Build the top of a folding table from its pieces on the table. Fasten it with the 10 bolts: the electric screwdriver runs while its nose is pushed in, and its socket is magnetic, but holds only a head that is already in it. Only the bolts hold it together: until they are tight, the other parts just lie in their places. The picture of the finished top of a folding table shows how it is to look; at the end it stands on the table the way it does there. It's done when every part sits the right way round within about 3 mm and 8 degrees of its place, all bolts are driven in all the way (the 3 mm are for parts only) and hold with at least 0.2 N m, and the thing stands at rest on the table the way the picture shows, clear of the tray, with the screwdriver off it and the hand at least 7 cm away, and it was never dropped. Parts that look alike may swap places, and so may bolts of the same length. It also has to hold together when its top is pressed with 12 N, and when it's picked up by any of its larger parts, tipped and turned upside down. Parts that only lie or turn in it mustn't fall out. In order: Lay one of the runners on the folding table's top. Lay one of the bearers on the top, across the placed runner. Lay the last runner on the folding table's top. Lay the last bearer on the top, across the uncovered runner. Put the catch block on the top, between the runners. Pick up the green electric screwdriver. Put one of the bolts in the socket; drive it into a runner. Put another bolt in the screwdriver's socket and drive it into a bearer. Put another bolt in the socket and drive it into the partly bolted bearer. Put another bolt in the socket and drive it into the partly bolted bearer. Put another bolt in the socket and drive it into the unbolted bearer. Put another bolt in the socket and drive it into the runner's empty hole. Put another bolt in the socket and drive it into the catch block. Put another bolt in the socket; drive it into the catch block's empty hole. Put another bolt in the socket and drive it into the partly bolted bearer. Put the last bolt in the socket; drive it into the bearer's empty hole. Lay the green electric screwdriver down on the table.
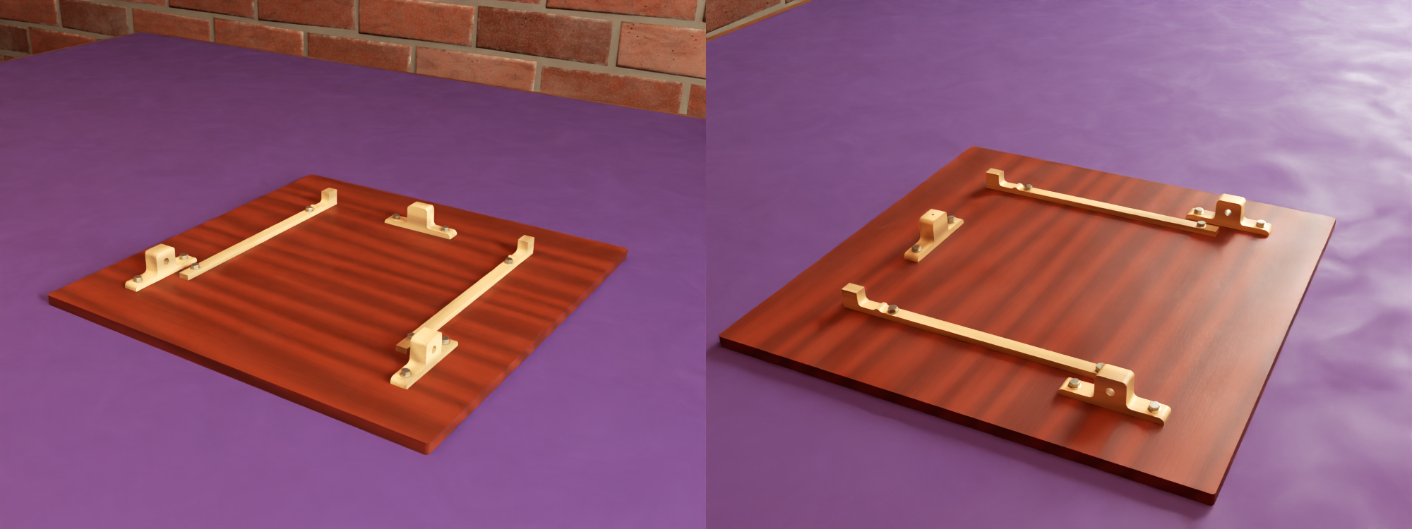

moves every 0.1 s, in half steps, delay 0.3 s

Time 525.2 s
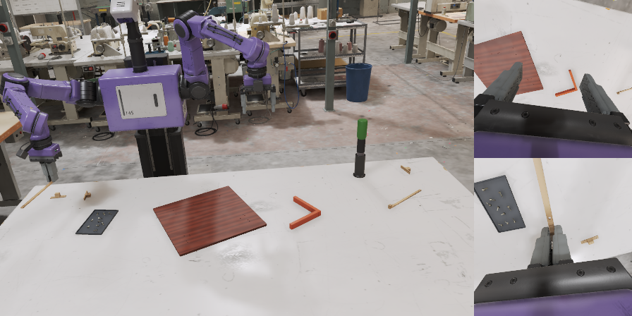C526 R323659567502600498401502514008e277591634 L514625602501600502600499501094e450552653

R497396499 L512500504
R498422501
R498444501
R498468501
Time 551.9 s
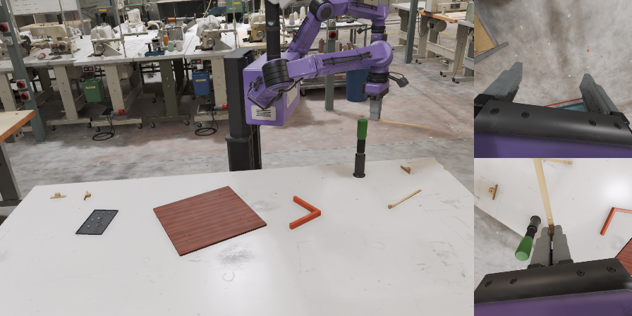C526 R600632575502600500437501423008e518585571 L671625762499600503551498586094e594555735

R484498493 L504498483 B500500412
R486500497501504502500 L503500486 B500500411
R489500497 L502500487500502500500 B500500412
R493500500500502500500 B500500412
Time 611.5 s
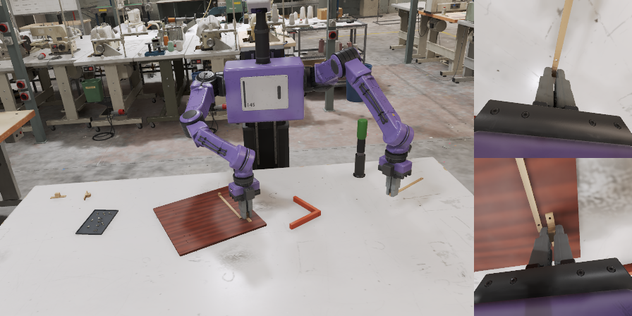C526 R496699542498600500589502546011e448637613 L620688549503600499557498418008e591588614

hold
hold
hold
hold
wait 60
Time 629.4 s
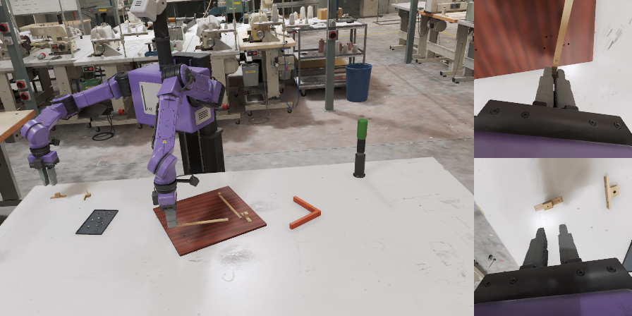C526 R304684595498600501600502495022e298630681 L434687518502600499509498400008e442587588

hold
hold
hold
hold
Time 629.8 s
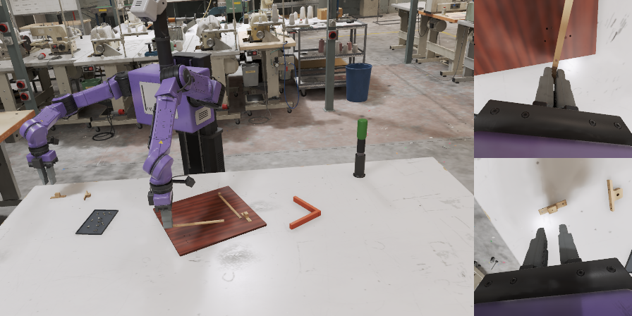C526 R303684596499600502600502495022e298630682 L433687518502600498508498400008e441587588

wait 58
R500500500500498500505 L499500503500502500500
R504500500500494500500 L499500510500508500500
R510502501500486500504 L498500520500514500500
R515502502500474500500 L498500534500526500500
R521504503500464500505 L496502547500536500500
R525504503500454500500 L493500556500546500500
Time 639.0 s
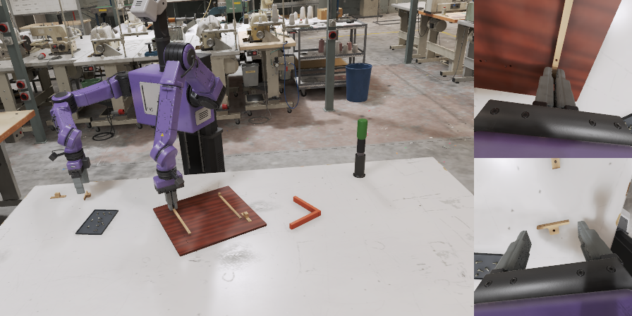C526 R334696602499600499484501599078e300629677 L428698560500600498410499456008e446570599

hold
hold
hold
hold
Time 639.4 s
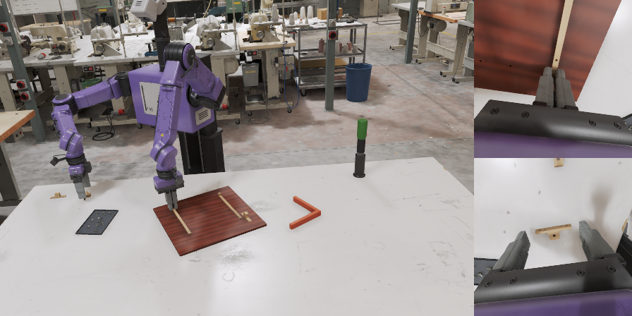C526 R334698602499600498483501599078e300630677 L428698560500600498410499456008e446570599

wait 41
R498506501 L500504500
R498514501 L501510502
R498522501 L501514502
R500526500501500497500 L501514502
R501522502 L500510500
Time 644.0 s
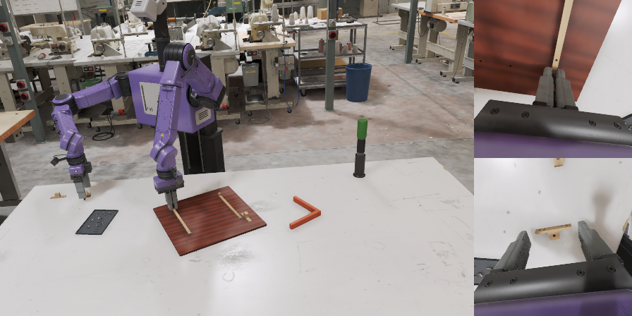C526 R334698602499600498483502599078e300630677 L428698560500600498410499456008e446570599

R501514502 L500506500
hold
hold
R499502498500502500460
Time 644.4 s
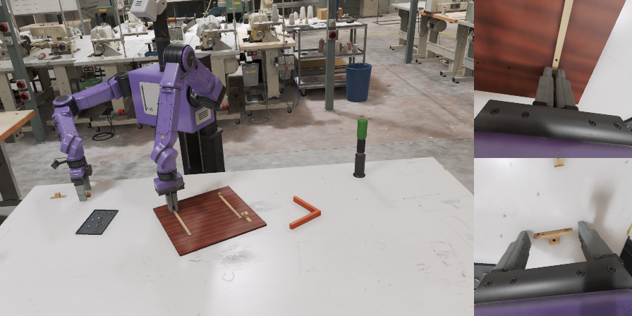C526 R334702602500600498483502599078e301632677 L428700561500600498410499456008e445571598

R499500498500502500460
R502500499500500500460
R502500499500500500490
R502500499500500500490
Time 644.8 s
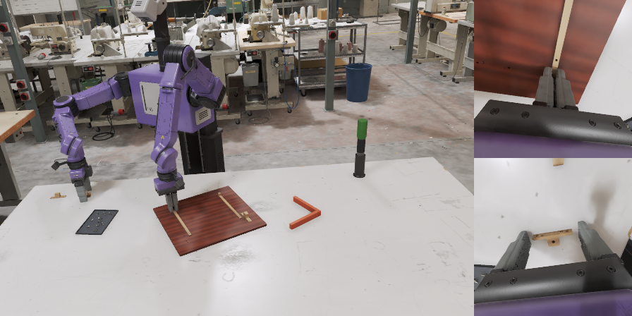C526 R334702602500600498484502599061e301632677 L428700561500600498410498456008e445571598

R500494500500500500490
R500486500
R500472500
R500456500
R500444500e495480503
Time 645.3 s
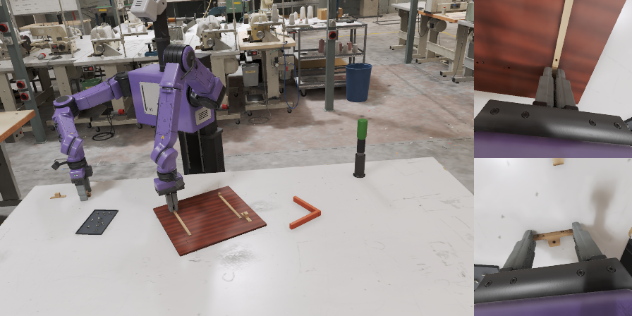C526 R334702602500600498484502599061e301632677 L428700561500600498410499456008e445571598

R500438500
R500442500
R499450498
R499466498
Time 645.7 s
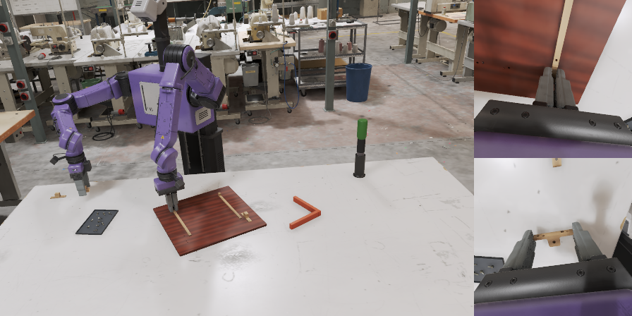C526 R334693603500600498484502599061e300629678 L428700561500600498410498456008e445571598

hold
hold
hold
hold
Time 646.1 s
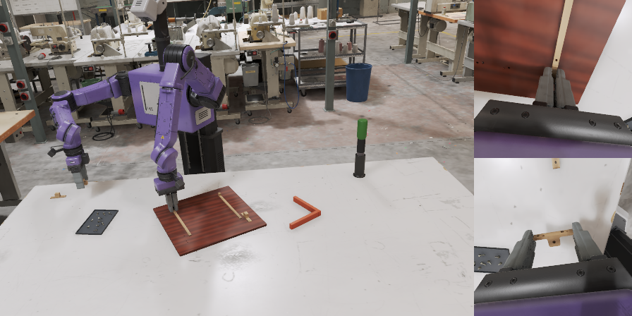C526 R334688603500600498484502599061e299626678 L428700561499600498410498456008e445571598

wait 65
L500504500500500500515
hold
hold
hold
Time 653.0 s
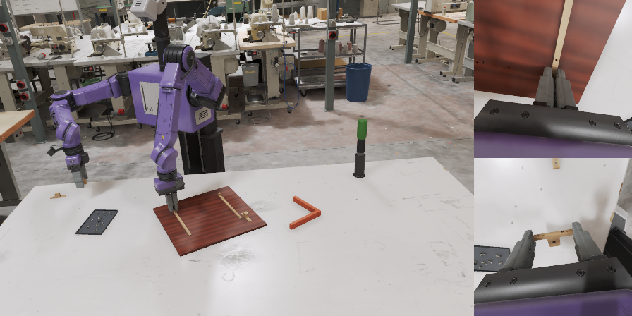C526 R334688602500600498484502599061e299626678 L428700561500600498410499456021e445571598

R502498499 L500498500
R509494492501500497500 L501484502
R522488482500498493500 L501466502
R541478463499496484500 L499436503498500501500
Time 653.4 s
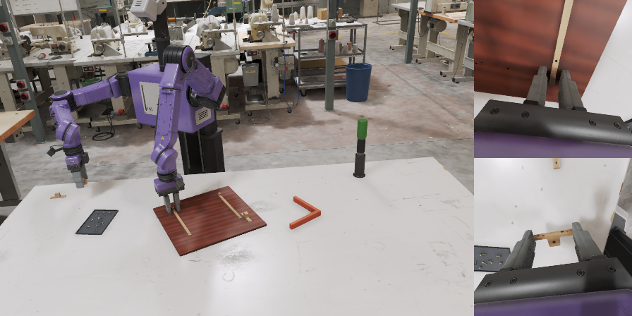C526 R334688602500600498484502599061e299626678 L428700560499600498410498456023e445571598

R557466448500494477500 L493412504498502504500e526444552
R573456436499494468500 L476404508493504516500
R584450427499492465500 L460410511487508529500
R590448421499492461500 L443426514484510538500
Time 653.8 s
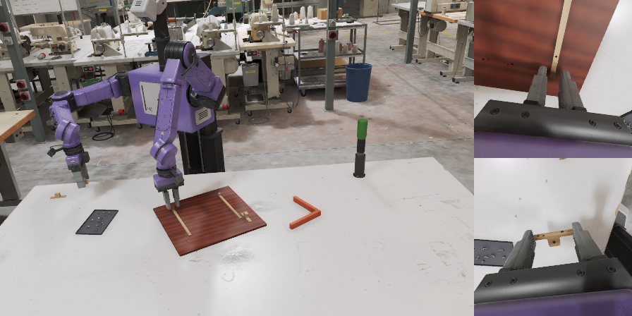C526 R339685598506600499482502598061e302625674 L427692561499600497410498457023e448566602

R594446416499492461500 L435438517482512544504
R594448416499492461500 L432448519481512545500
R589448419499492461500 L428450521480512548500
R581452429499492465500 L428450521477512547500
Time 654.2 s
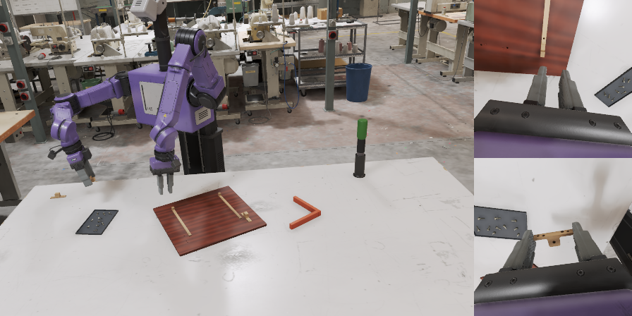C526 R352677586526597500479506598061e310626664 L420680563482598490410479462027e459559609

R570458438500494469500 L429448523478514549500
R555468452499496475500 L431448522480512548500
R542478465498498482500 L431446522480512548503
R527486479498498489500 L431444522479512546500
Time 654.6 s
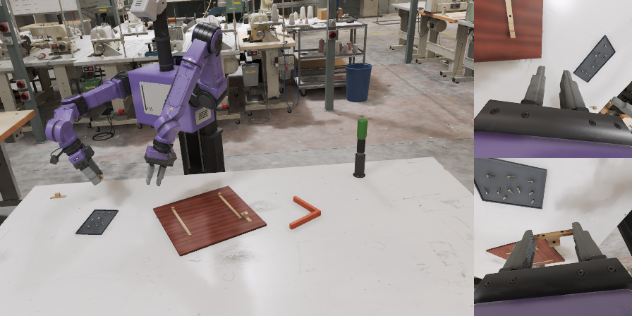C526 R366668574545589502476510597061e323624653 L408671566454587480417451473027e473558610

L431442522477512547496
L434444522479512546500
L435450521481512545500
L431464514483512541500e553580448
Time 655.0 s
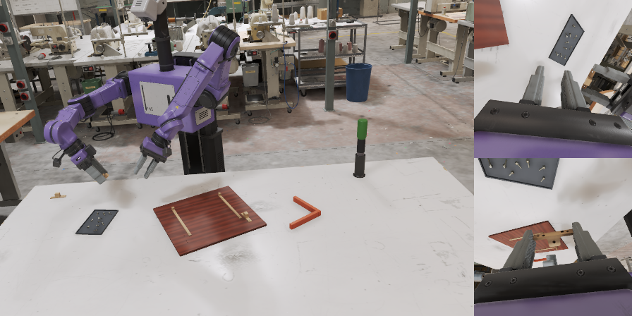C526 R370666570551586503475512596061e330624650 L398664569436573476429432483026e487564607

L428480505485508533500
L428498493489506524500
L431514487
L442522486498502508500
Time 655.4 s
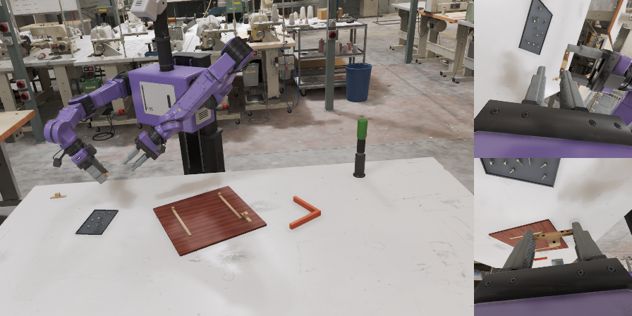C526 R370666570551586502475512596061e330624649 L386657572419553474446416495026e495574600

L453524489
L470518493
hold
hold
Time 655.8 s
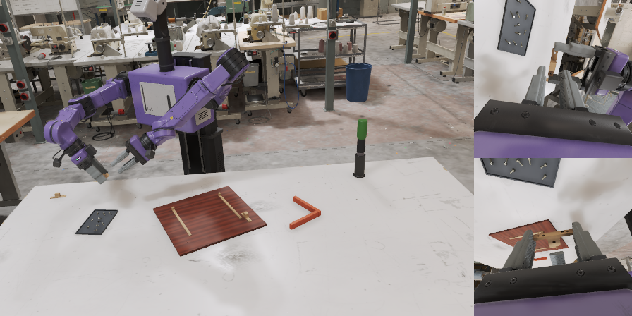C526 R370666570551586502475512596061e330624649 L377660570417549474450413497026e489580593

hold
hold
hold
hold
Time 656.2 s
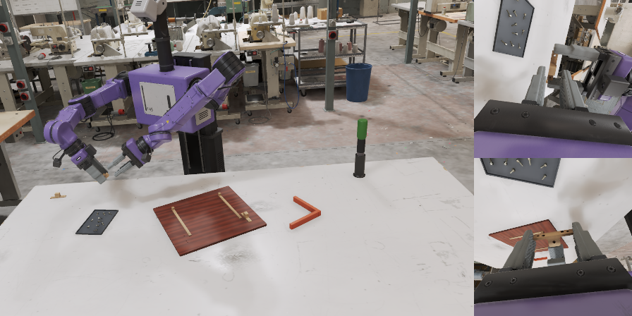C526 R370666570551586502475512596061e330624649 L376661569416548474451413497026e487581591

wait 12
L494504499
L487510498
L479516497
L475518494
L472518494
L475516497
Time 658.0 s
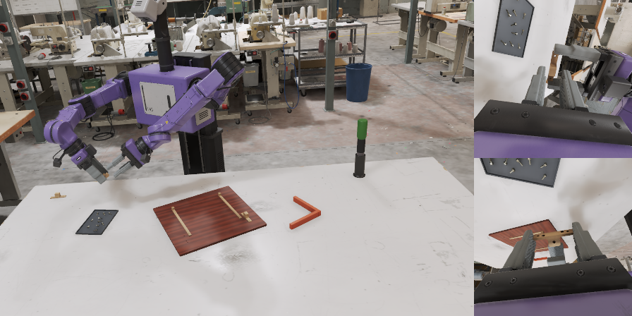C526 R370666570551586502475512596061e330624649 L374662569416548474450413497026e485581590

L480512498
hold
hold
hold
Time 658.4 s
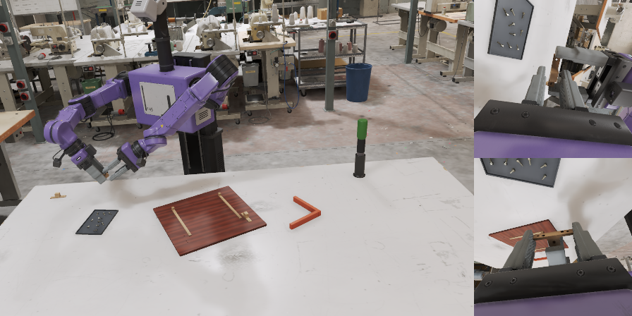C526 R370666570551586502475512596061e330624649 L370664568416548474451413497026e480583588

L500500500500500500474
hold
hold
L500500500
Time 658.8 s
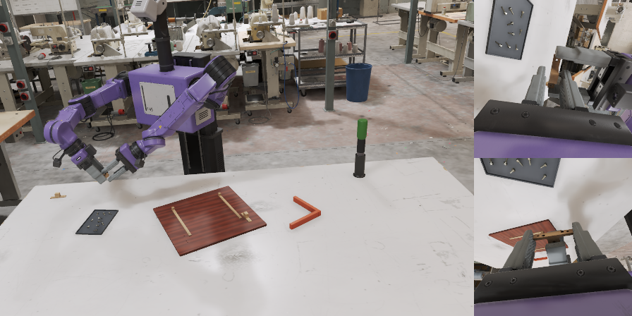C526 R370666570551586502475512596061e330624649 L370665568416548474451413497012e479583587

hold
hold
R500498500500500500521
hold
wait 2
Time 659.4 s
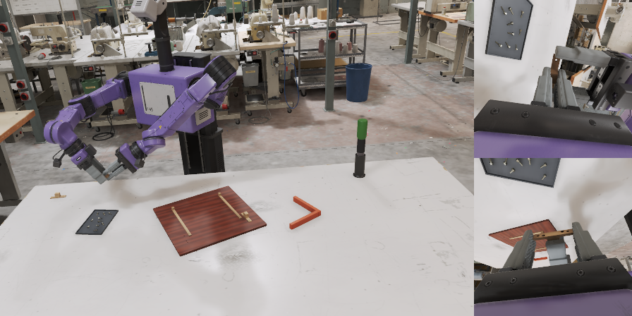C526 R370666570551586502475512596082e330624649 L370665568416548474451413497011e479583587

hold
R493492500
R486478500
R476460499
R466444498
R464442499
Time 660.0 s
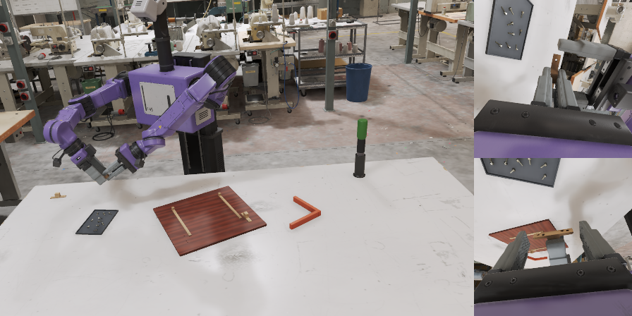C526 R369664570551586502475512596082e330623649 L370665568416548474450413497011e479583587

R468448498
R478464499
hold
R494490499
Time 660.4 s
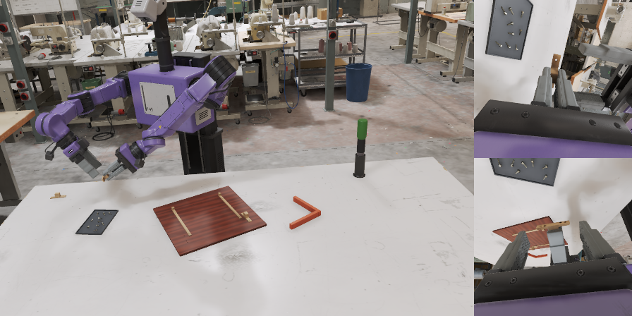C526 R364657570551586502476512596082e330618649 L370665568416548474450413497011e479583587

hold
hold
hold
hold
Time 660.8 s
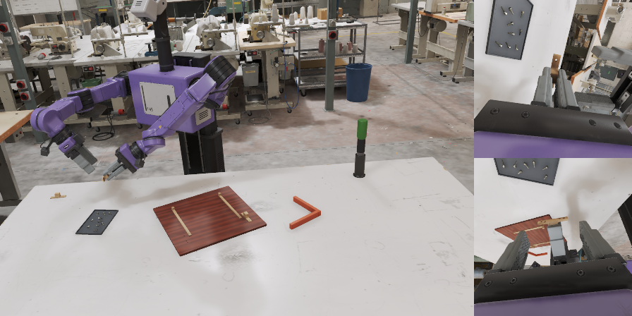C526 R363654569551586503475512596082e331616649 L370665568416548474450413497011e479583587

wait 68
R495502503501500502497 L505502497501498497500
R485508509500502504507 L518506487503498493500
R468518520501502509494 L535512473506496487500
R446530534500504514500 L558518457510494478500
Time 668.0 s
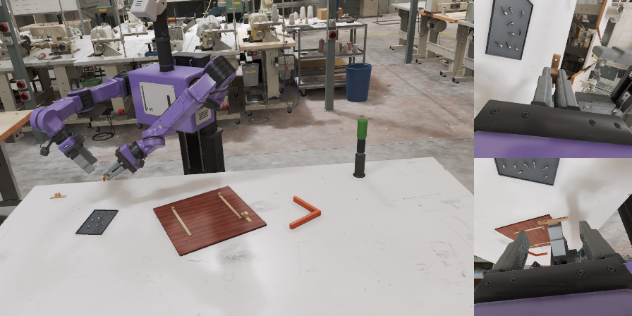C526 R363654570551586503475512596079e331616649 L370665568417549474450413497011e479583587

R424542545500506519490 L580526443513492468500
R410548556500508523500 L598530430516490462500
R400554562500508526492 L610534422519488458500
R393556566501508528500 L616534418519488455500
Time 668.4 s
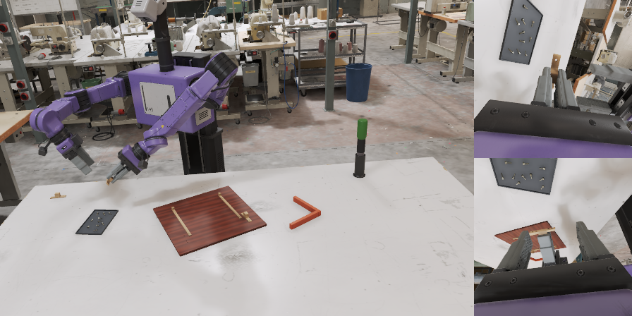C526 R356658573545589502477510597064e323618653 L377667563422557474443419492011e481580590

R389558567500508531492 L621534418520486452500
R389558567502508529500 L622534420520486452500e460468515
R389560567502508529491e442514569 L622534420520486452500
R390560566502510529500 L622536420521488454500e450492496
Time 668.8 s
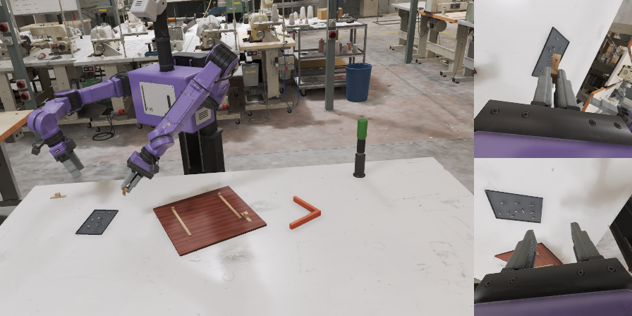C526 R340667583532595499480507598048e310620664 L394673551439575477427435481011e481574594

R392560565502510529493 L621536418521488454500
R393558562501510528500e458512566 L623536417521488454500
R397562562501508528495 L624536419520488452500e448528469
R409562554500506523500e473520555 L625536420520488452500
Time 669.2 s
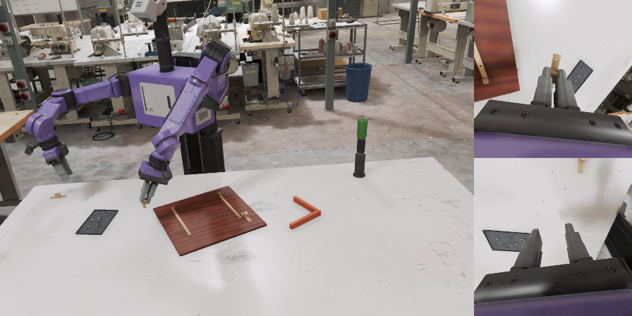C526 R321677594514599498485504599032e301622675 L415679536463591484414460468011e475572595

R429564544501504521500 L618534424519490455500
R452568532 L602538437516490462500
R470566521501502509500 L583544451513492468500
R486554511 L558552464509494476500
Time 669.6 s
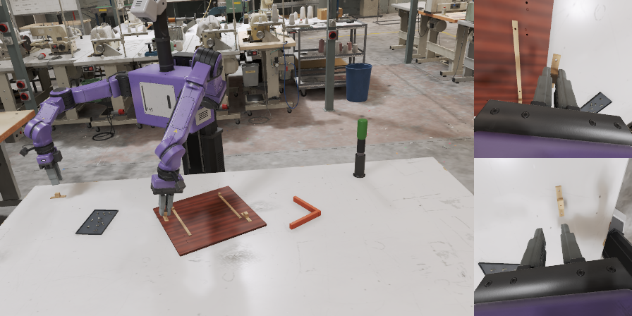C526 R308686601503600498487502599027e296624684 L432684526484598491410482461011e467577589

R494540506499502503503 L536556478
R498524501 L519554488502498492500
R500512500500500500496 L508542495
L503526498
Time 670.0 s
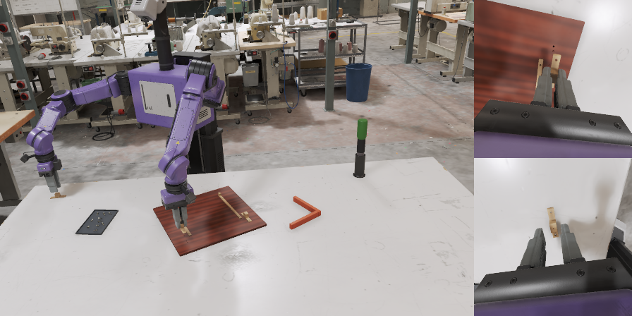C526 R304695604499600498488502599030e296628686 L443691519499600497410498457011e463586584

hold
hold
hold
hold
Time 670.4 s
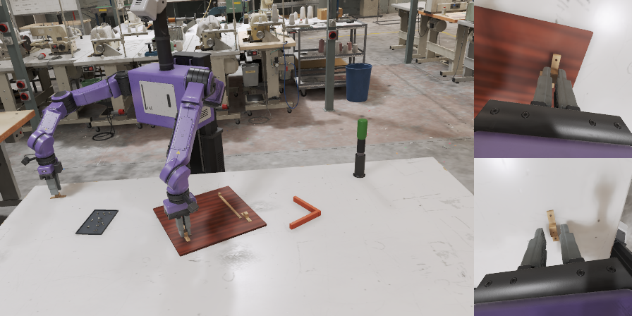C526 R304697604499600498488502599026e296628685 L444697518500600498410499456011e462589582

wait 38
R501502502
R501508502 L498504501
R501516502 L498510501
R501522502 L497512499
R501524502 L497512499
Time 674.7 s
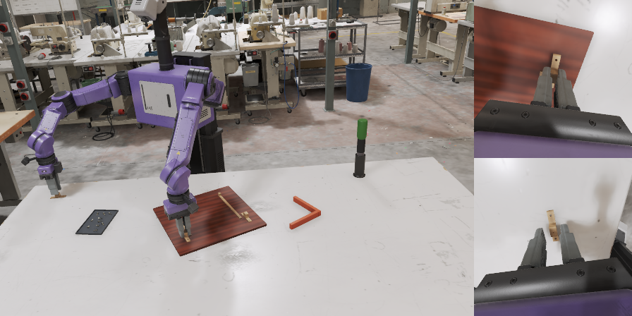C526 R305697604499600498488502599026e296629685 L444697518500600498410499456011e462589582

hold
R501510502
hold
hold
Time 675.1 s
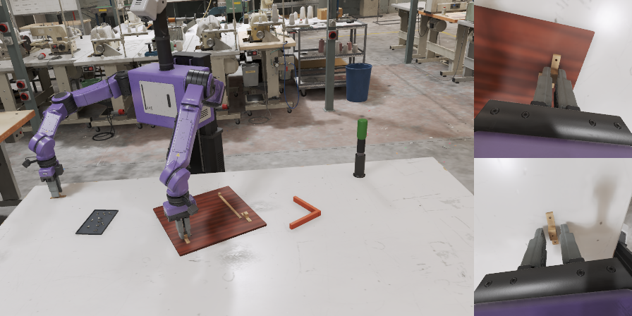C526 R305700604499600498488502599026e296630685 L443699518500600498410499456011e461591582

R500500500500500500474
hold
hold
hold
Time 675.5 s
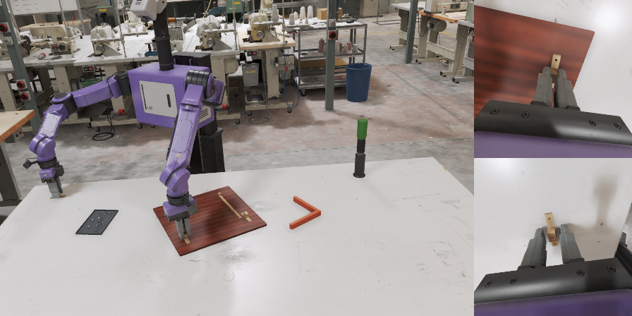C526 R305701604499600498488502599011e296630685 L443699518500600498410499456011e461591582

R499500498
R499492498
R499480498
R501464497
R502452499
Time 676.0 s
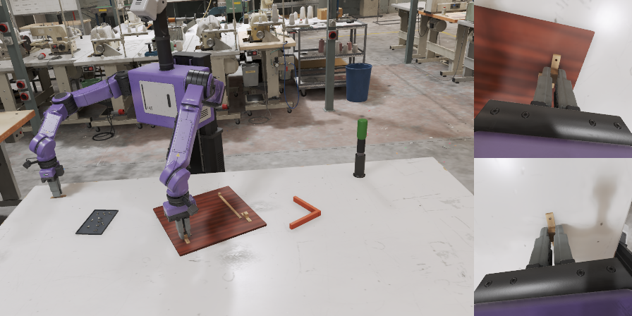C526 R305700604499600498488502599010e296630685 L443699518500600498410499456011e461591582

R500440500
R500436500
R500444500
R500456500
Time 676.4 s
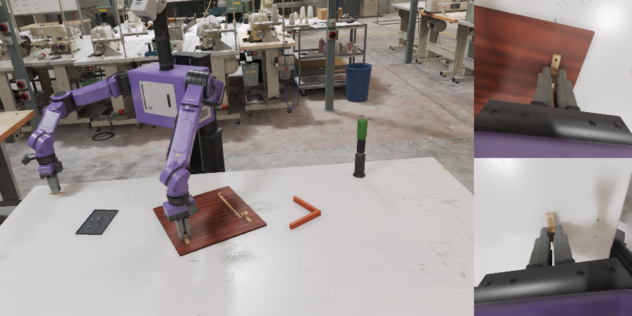C526 R305693604499600498488502599010e296627686 L443699518500600498410499456011e461591582

R500474500
hold
hold
hold
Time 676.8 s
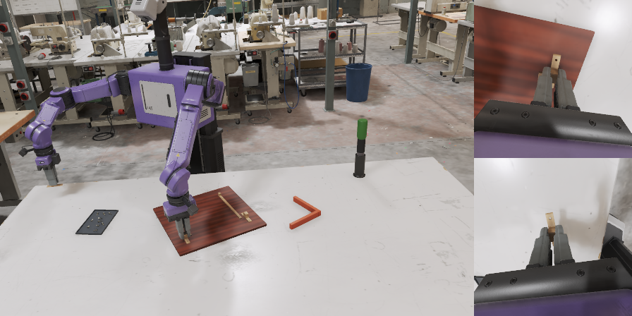C526 R305686604499600498488502599010e295623686 L443699518500600498410499456011e461591582

hold
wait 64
L500502500500500500514
L500502500500500500511
hold
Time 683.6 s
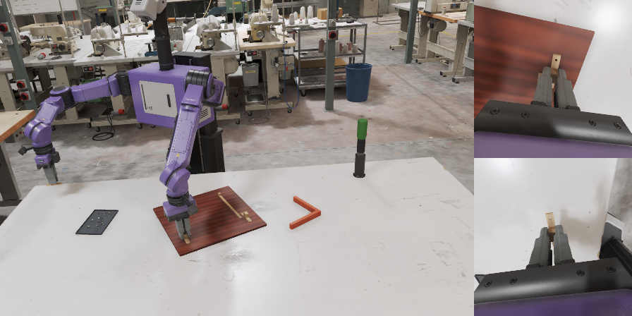C526 R305686604499600498488502599010e295623686 L443699518500600498410499456011e461591582

R500498500 L500492500
L500480500
L498462501
L498446501
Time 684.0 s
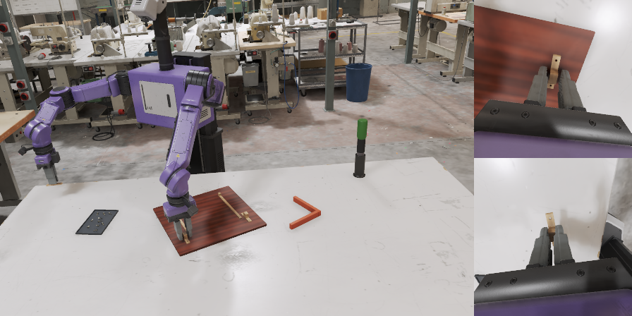C526 R305686604499600498488502599010e295623686 L443699518500600498410499456022e461591582

L499436503
L498434501
L500442500
L500456500
